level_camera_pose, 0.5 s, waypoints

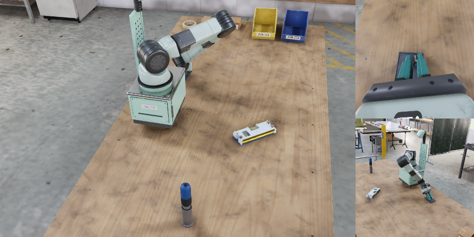R -16 1150 1788, 9 71 70, 99 -1 -12, 17. Camera 1183, -3 65 76, 100 5 0
R496787697509571570599499488017

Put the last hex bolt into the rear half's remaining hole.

R496791697
